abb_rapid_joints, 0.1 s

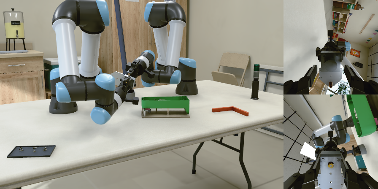R joints -14 37 102 29 53 95, 413 -219 179, -59 76 28, -41 2 -91, 52. L joints 51 33 121 227 89 108, 367 -184 200, 59 -76 -28, 41 -2 91, 68. Camera 1699 -909 452, -84 50 -21, 51 86 0
T_ROB_R: MoveAbsJ [-13.6,37.2,102.1,28.7,52.9,95.4], vmax, fine, tool0;
T_ROB_R: g_MoveTo 51.5;
T_ROB_L: MoveAbsJ [51.2,32.5,120.8,226.7,89.0,107.7], vmax, fine, tool0;
T_ROB_L: g_MoveTo 68.1;

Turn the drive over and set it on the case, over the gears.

T_ROB_R: MoveAbsJ [-13.6,37.2,102.1,28.4,52.9,95.4], vmax, fine, tool0;
T_ROB_R: g_MoveTo 41.7;
T_ROB_L: MoveAbsJ [51.3,33.9,119.0,226.5,89.0,107.7], vmax, fine, tool0;
